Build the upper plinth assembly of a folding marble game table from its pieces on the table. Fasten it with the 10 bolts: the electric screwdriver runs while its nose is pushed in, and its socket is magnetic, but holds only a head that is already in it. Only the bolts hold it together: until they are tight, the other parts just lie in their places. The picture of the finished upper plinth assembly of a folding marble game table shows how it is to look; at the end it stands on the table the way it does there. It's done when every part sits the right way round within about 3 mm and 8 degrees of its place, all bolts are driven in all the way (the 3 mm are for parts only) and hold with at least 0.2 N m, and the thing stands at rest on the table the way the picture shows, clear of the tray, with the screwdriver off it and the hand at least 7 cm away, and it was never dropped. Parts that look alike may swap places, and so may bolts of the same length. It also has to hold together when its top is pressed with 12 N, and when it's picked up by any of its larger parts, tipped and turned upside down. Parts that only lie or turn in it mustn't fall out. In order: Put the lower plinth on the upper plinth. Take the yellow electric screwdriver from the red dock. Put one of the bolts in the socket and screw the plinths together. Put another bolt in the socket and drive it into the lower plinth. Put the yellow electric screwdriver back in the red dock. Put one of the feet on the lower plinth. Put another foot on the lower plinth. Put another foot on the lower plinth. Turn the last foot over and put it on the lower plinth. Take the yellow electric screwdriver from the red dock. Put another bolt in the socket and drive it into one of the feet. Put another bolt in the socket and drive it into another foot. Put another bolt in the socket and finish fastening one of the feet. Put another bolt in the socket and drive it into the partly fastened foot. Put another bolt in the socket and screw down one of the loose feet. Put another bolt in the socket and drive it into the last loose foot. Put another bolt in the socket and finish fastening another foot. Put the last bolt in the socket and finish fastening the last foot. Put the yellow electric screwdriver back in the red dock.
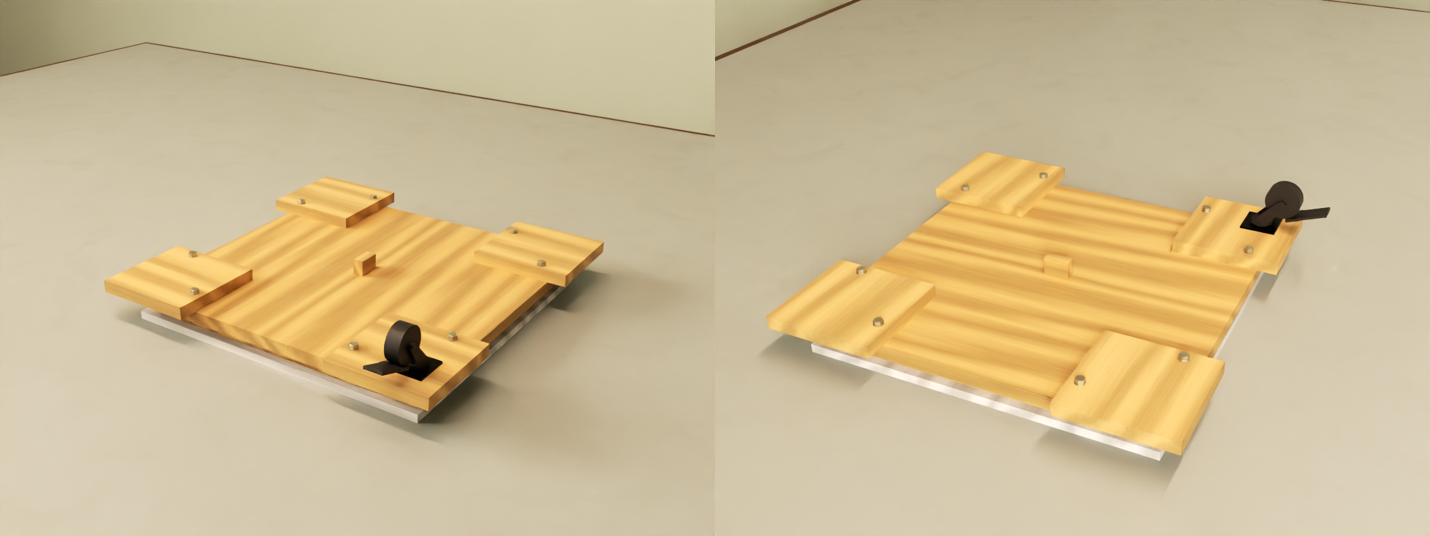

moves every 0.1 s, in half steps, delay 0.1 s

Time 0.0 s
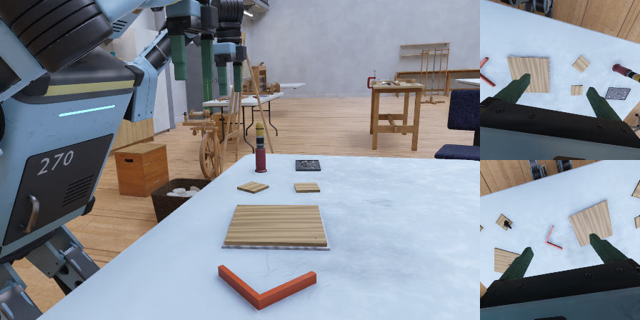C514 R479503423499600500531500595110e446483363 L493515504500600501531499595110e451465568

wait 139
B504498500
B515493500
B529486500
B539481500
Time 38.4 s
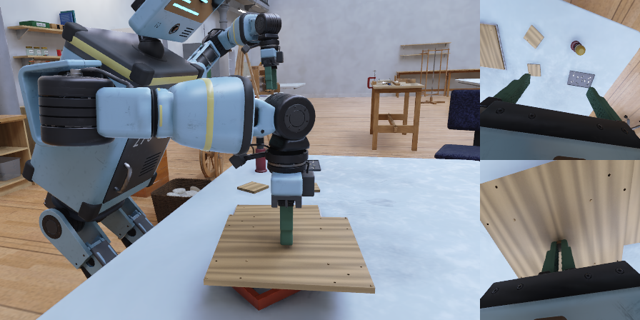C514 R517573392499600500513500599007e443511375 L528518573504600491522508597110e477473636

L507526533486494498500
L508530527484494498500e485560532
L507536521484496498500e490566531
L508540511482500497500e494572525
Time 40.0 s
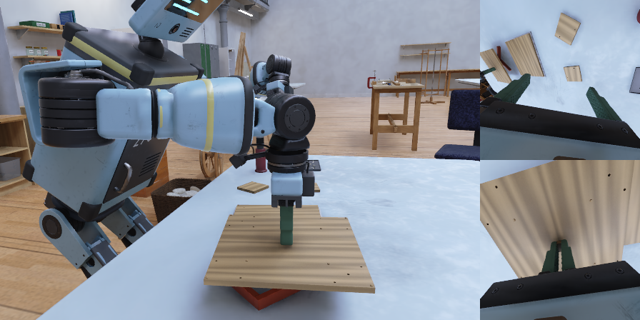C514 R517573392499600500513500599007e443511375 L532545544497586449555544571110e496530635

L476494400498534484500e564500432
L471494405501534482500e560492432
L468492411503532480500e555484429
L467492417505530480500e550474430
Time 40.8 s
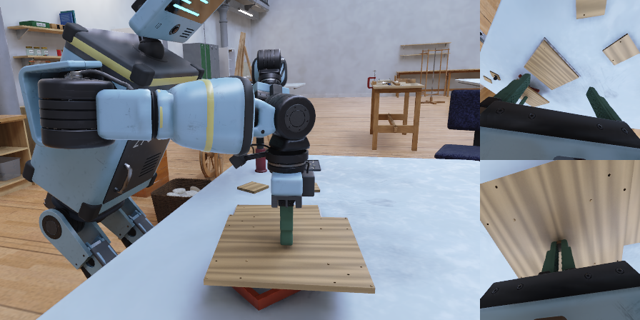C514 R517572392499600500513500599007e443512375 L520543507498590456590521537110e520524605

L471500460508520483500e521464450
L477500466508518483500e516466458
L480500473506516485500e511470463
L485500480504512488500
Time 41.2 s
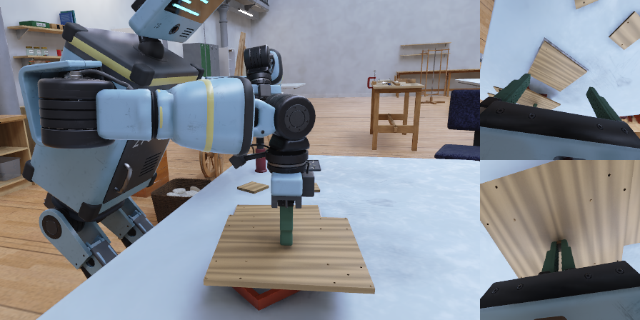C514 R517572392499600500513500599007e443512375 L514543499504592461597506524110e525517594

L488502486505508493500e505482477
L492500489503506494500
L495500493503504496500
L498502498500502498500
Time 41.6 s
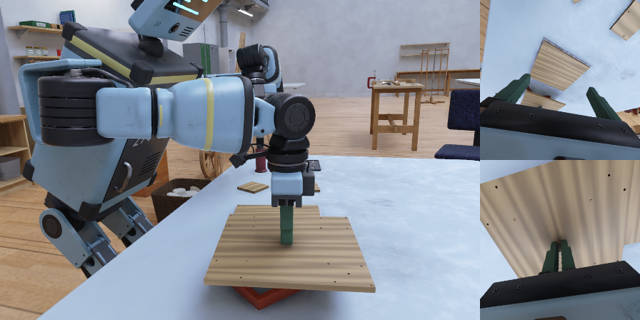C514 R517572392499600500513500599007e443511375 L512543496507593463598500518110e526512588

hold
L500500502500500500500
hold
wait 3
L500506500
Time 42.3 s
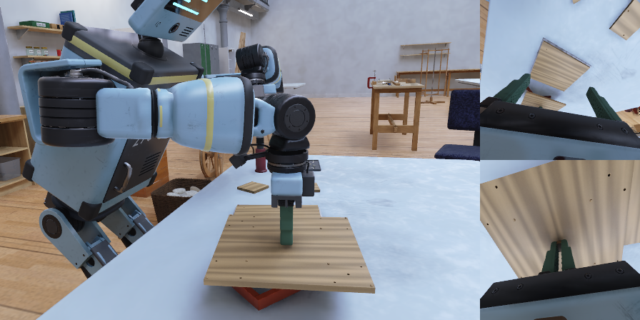C514 R517573392499600500513500599007e443511375 L512543496507593464598499518110e527512588

L500516500
L500532502
L500550502e499522510
L498560502
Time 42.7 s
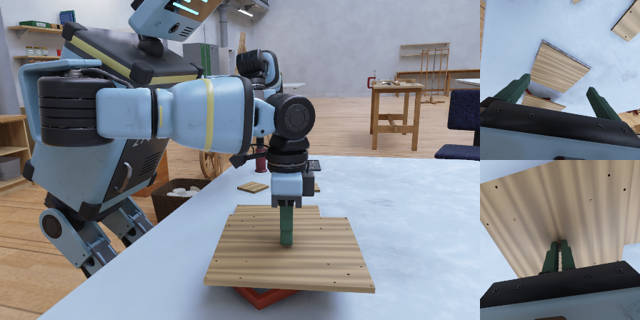C514 R517573392499600500513500599007e443511375 L512548496507593464598499518110e526514588

L498562500
L498552500
L500538500
L500520500
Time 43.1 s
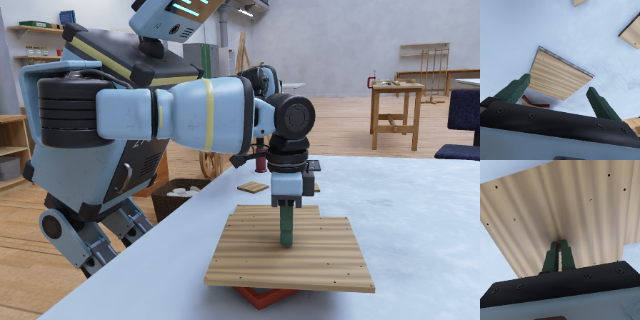C514 R517572392499600500513500599007e443511375 L511560496507593464598499518110e526521590

L500508500
hold
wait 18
R499498506
R500498516
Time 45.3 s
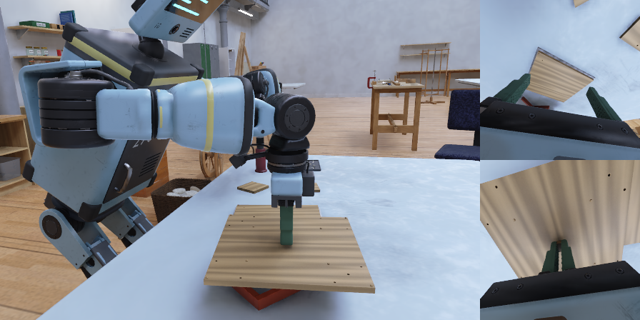C514 R517573392499600500513500599007e443512375 L511562496507593464598499518110e526523590

R499500534
R501502553 L500500502
R502502571e521494511
R499502589
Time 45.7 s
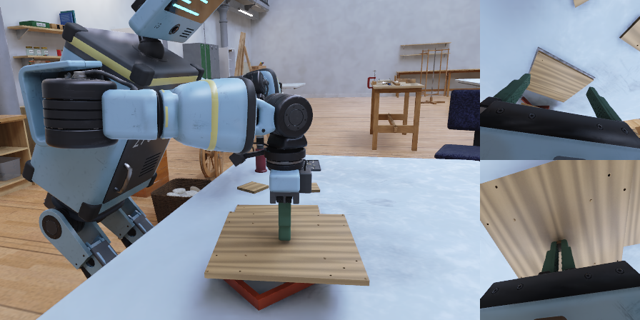C514 R517573399499600500513500599007e444512376 L511562496507593464598499518110e526523590

R498504599
R499508605502498500500
R501506605
R499504603e548496533
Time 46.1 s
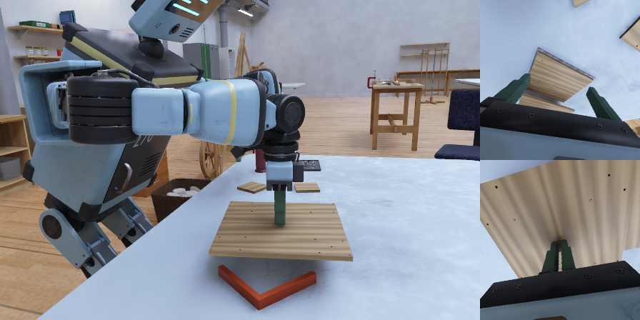C514 R517574420499600500513500599007e452512380 L511562496507593464598499518110e526523590

R497502603
R499502603
R501506595
R500516585
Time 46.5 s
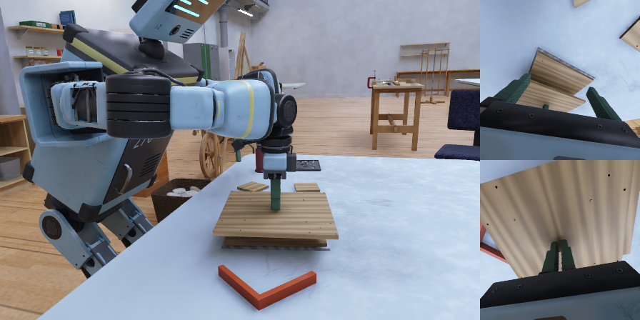C514 R517575442499600500513500599007e462512389 L511562496507593464598499518110e526523590

R501522567
R499528548
R500526528
R500522512
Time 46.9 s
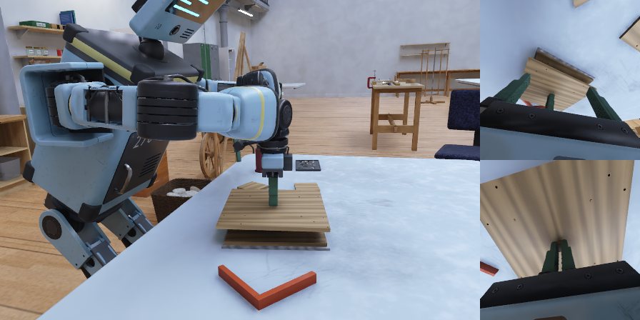C514 R517580457498600500512500599007e470515397 L511562496507593464598499518110e526523590

R499514504
R500506500
hold
hold
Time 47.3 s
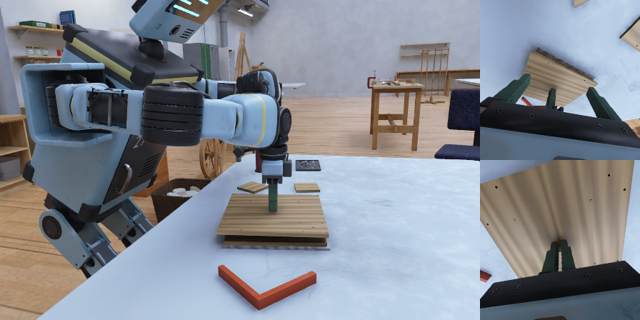C514 R517584458499600500512500599007e471517398 L511562496507593464598499518110e526523590

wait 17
R502506502500500498500
R501514504501498496500
R501514504501498496500
R500506502
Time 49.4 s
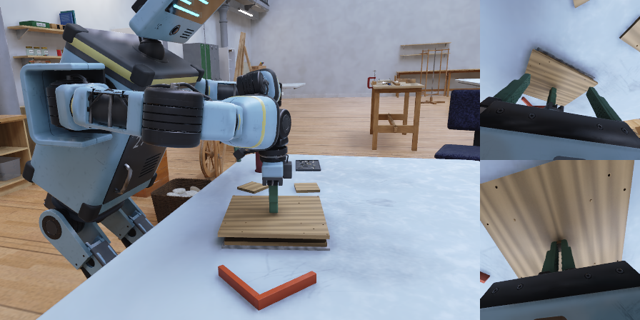C514 R517586458500600500512500599007e471518398 L511562496507593464598499518110e526523590

hold
hold
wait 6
R500498498
R498498498
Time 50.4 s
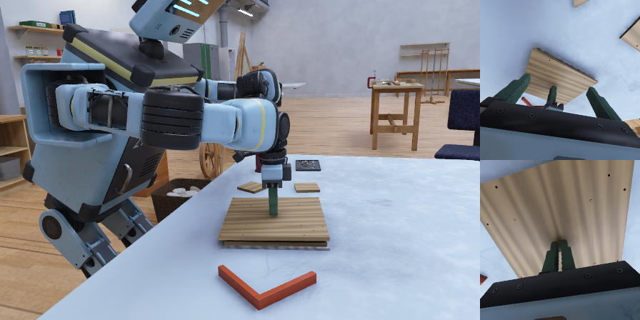C514 R517587459501600501511499599007e471518398 L511562496507593464598499518110e526523590

hold
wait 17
R500500500
R500502500
R500504500
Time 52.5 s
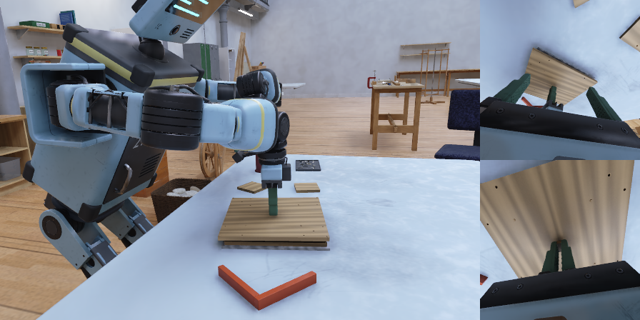C514 R517587458501600501512499599007e471518398 L511562496507593464598499518110e526523590

R500504500
R500504500
R500504500
R500504500
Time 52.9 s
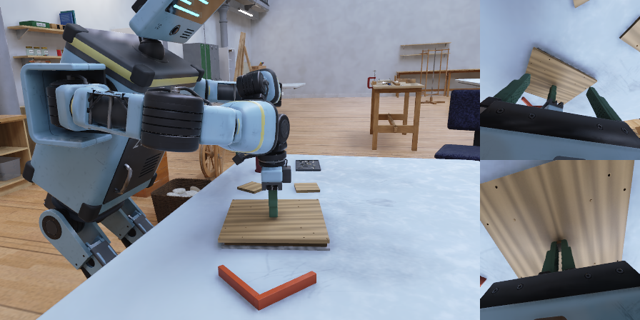C514 R517588458501600501511499599007e471519398 L511562496507593464598499518110e526523590

hold
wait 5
Re494524499
hold
hold
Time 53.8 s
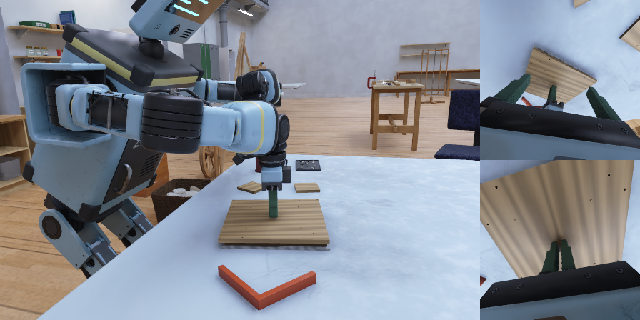C514 R517588458501600500511499599007e470521398 L511562496507593464598499518110e526523590

hold
hold
hold
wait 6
R500506500500500500519
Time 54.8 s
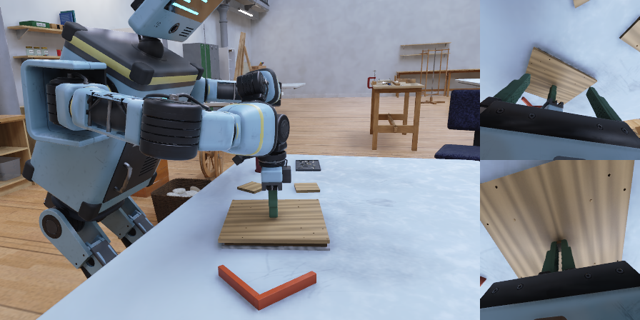C514 R517588458501600501511499599007e470522398 L511562496507593463598499518110e525522590

hold
hold
hold
R500498500
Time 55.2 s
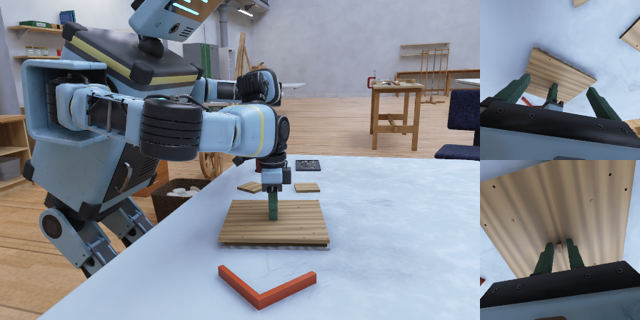C514 R517589458501600501511499599026e470522398 L511562496507593464598499518110e525522590

R500492500
R500484500
R500474500
R500466500
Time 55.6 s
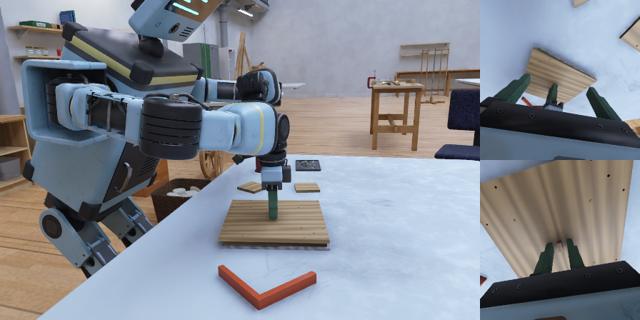C514 R517587458501600500511499599026e470521397 L511562496507593463598499518110e525522590

R500462500
R500464500
R500470502
R500480500
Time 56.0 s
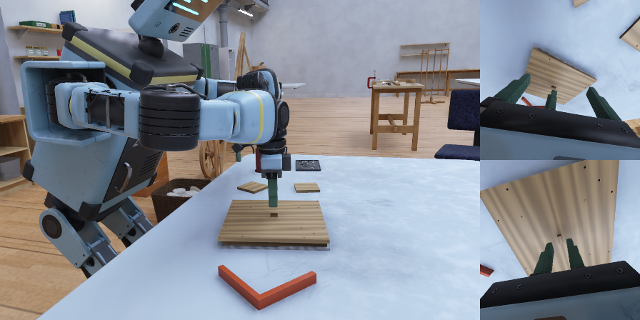C514 R517580458501600501511499599026e470518397 L511562496507593463598499518110e525522590

R500490500
hold
hold
hold
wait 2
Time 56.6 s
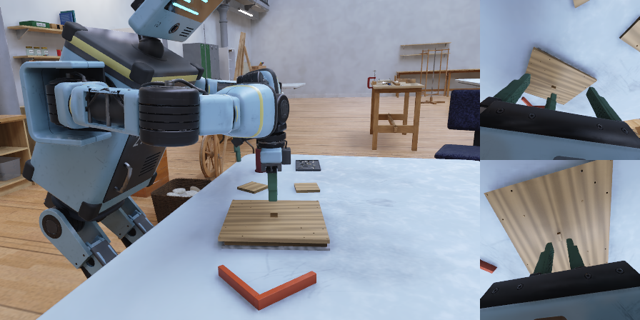C514 R517577459501600501511499599026e470516397 L511562496507593463598499518110e525522590

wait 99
R500504500
R502510498
R502518498500500502500
R500530498
R500538500500500502500
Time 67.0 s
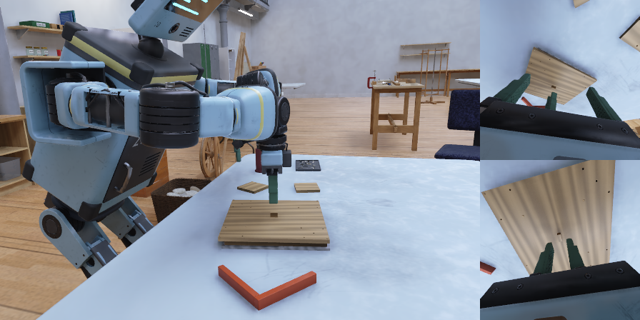C514 R517579458500600501511499599026e470517397 L511562496507593464598499518110e525522590

R502538500500500502500
R504530501
R502522498
R500512498
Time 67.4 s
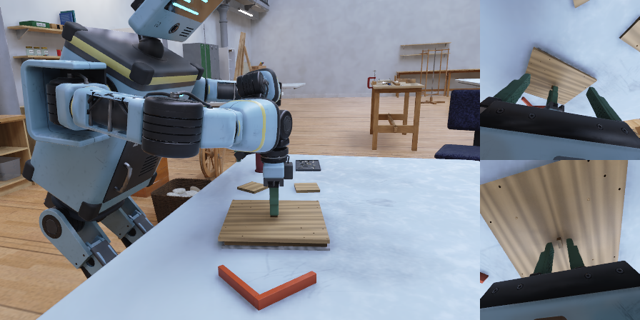C514 R518586458499600500511500599026e471522398 L511562496507593464598499518110e525522590

hold
hold
R498500500500500500474
hold
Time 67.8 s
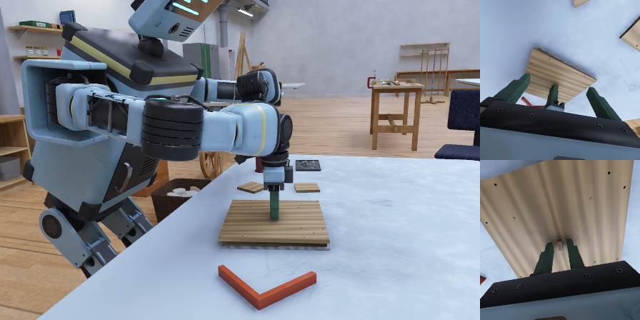C514 R518588458499600500511500599026e471522398 L511562496507593463598499518110e525522590

R500500500
hold
hold
hold
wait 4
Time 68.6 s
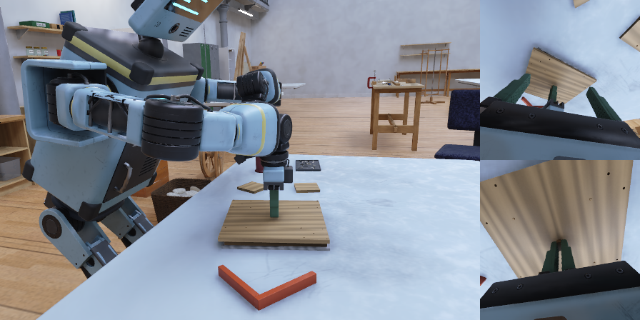C514 R517588458499600500511500599007e471522398 L511562496507593463598499518110e525522590

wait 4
R500494500
R500486500
R500482500
R498482502
hold
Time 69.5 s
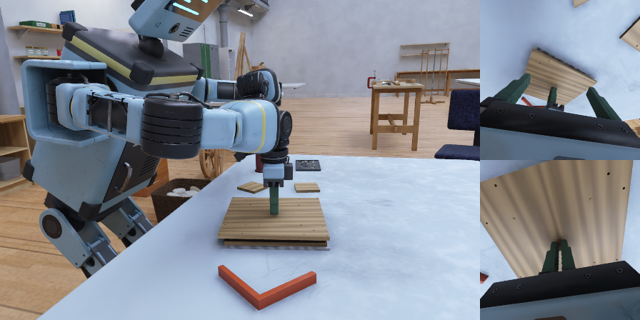C514 R517586458499600500511500599007e471521398 L511562496507593464598499518110e525522590

hold
hold
R502498500
hold
R500498500
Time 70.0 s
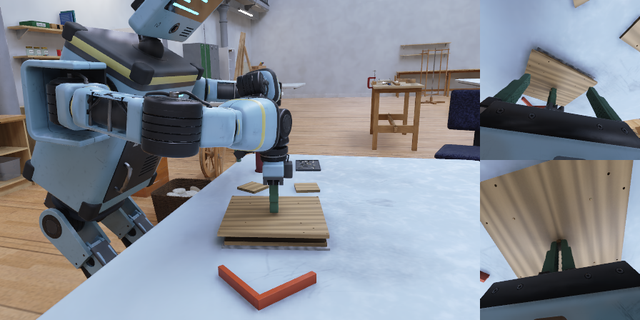C514 R517585458499600500511500599007e471521398 L511562496507593464598499518110e525522590

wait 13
R502500500
R506508499500502500500
R507514497
R505510497
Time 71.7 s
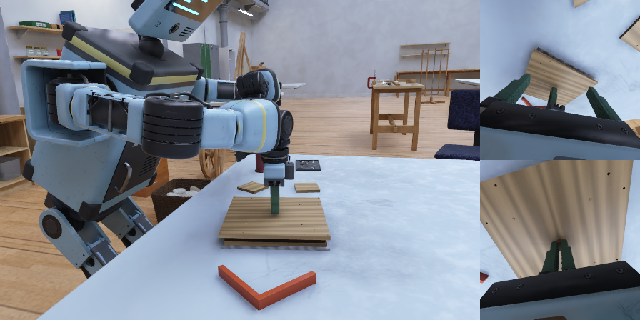C514 R518586458499600500512500599007e471521398 L511562496507593464598499518110e525522590

hold
hold
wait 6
R500500500
R500502500
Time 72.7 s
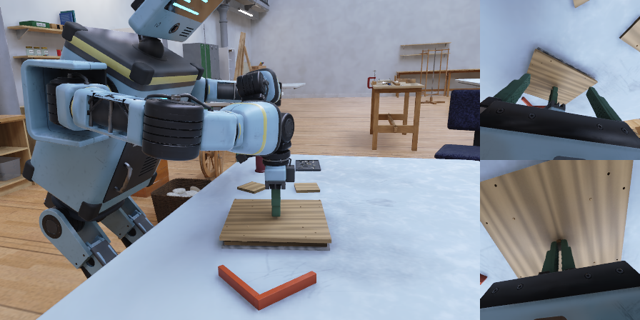C514 R518587458499600500512500599007e471522398 L511562496507593464598499518110e525522590

R500504500
R500504500
R500506500
R498506500
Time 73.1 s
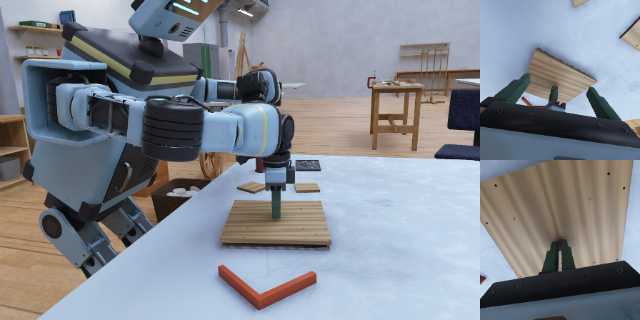C514 R519588458499600500512500599007e471523398 L511562496507593464598499518110e525522590

hold
R500504500500500500500
hold
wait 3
Re498518500
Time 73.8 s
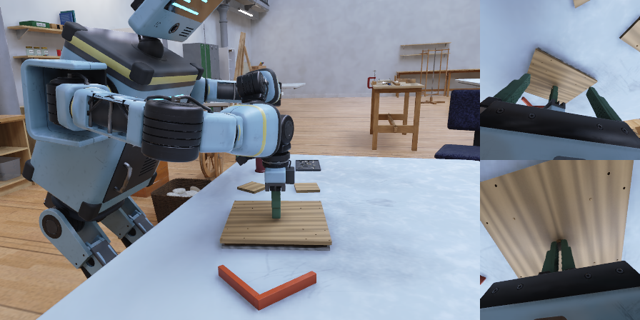C514 R519588458500600500512500599007e471523398 L511562496507593463598499518110e525522590

hold
hold
hold
hold
hold
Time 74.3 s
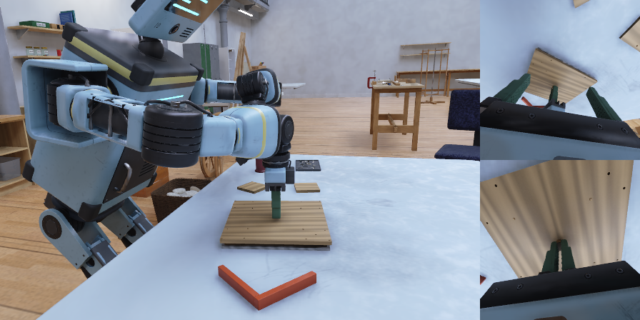C514 R519588458500600500512500599007e470525398 L511562496507593463598499518110e526523590

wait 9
R500506500500500500519
hold
hold
R500500502
hold
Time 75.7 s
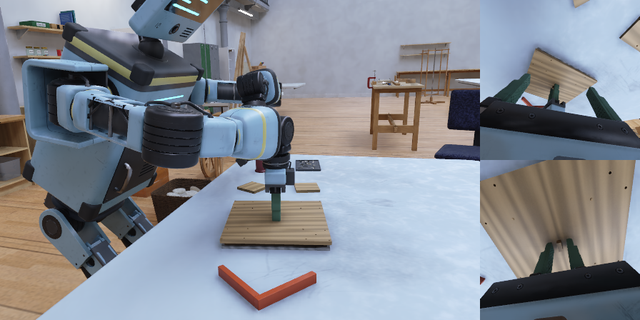C514 R519589457500600500512500599026e470525398 L511562496507593464598499518110e526523590

R500492500
R500484498
R500472500
R500464502
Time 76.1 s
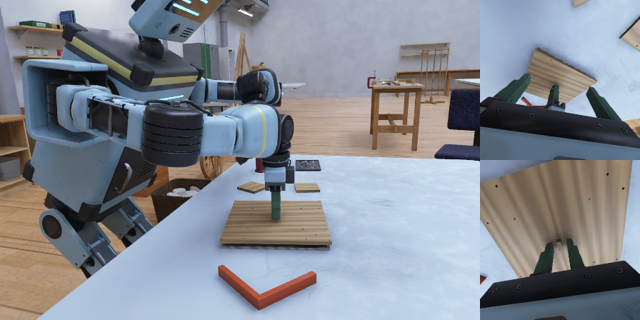C514 R518588458500600500512500599026e470524398 L511562496507593463598499518110e526523590

R498460502
R498462500
R500470498
R500482500
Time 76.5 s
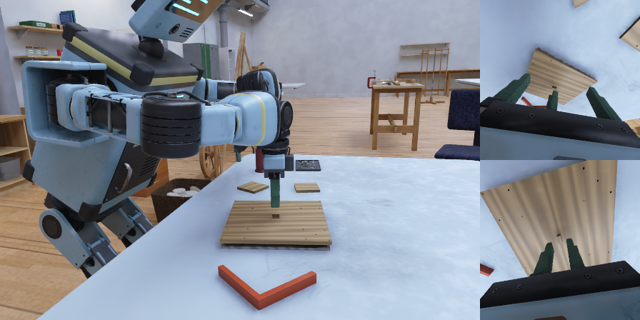C514 R518579458500600500512500599026e470520397 L511562496507593463598499518110e526523590

R500490500
hold
hold
hold
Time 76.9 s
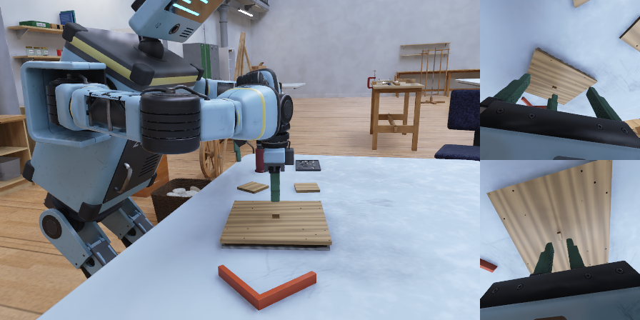C514 R518577458500600500512500599026e470519397 L511562496507593463598499518110e526523590

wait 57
R500496500 L501498504
R500488500 L504494515502494502500
R500476502 L510490530505488505500
R497462508 L516484547507480509500
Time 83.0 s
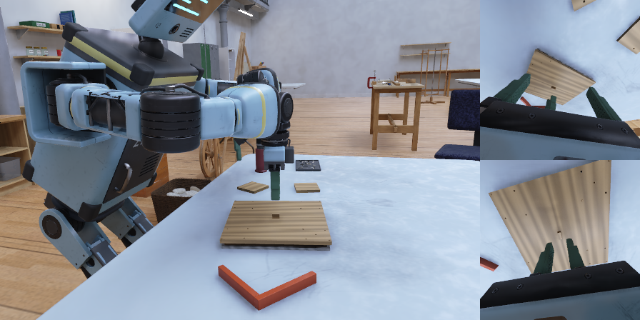C514 R518575458500600500512500599026e470519397 L512561498507593465598500520110e525522591

R493454521500502500500 L519480565508472511500
R487448536500504500500 L522476584510466514500
R478448553500506502534 L525472596512462514500e471472575
R474450569500508502500 L526472599512460514500
